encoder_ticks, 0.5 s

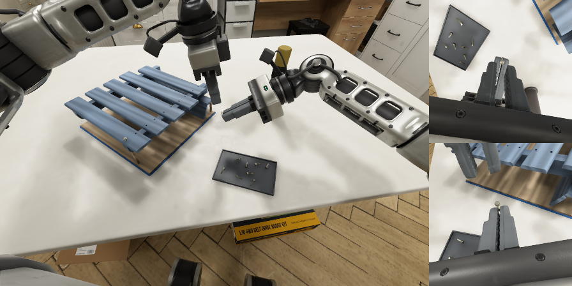R joints 66 24 -67 77 -60 66 -66, 468 51 98, -23 84 -49, 97 26 0, 2. L joints 88 32 -71 97 93 -96 -9, 457 80 159, 4 -21 -98, 97 26 -2, 12. Torso joints 286. Base. Head 11 49. Camera 117 15 396, 64 13 -75, 19 -98 0
2802,2317,1284,2927,1361,2800,1294,2,3047,2407,1237,3147,3105,957,1940,12,286,0,0,2048,2174,2604

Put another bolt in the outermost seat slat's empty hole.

2794,2315,1286,2922,1362,2794,1286,0,3028,2389,1214,3131,3078,994,1936,12,290,0,0,2048,2174,2604
